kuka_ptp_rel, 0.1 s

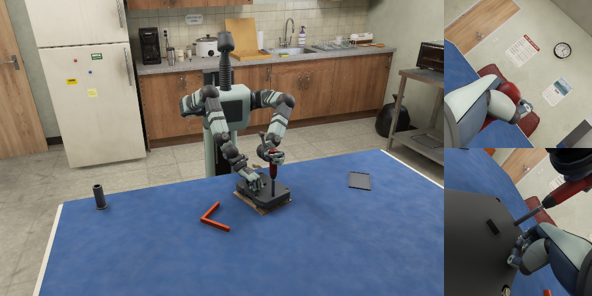R joints 124 -12 1 84 -20 11 -13, 643 -36 820, 21 12 -97, 84 49 24, 0, tips 14 30 91, 16 49 92, 5 37 62, -8 34 55. L joints 108 4 39 73 -16 64 44, 725 -9 1024, 68 -68 28, -69 -72 -8, 0, tips 19 -22 102, 17 -28 99, 5 -39 71, -9 -36 66. Torso joints 605. Base. Camera 1744 -461 1615, -87 22 -44, 26 97 -3

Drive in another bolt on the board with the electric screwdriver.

R: GRIP(2.2)
L: GRIP(0.5)
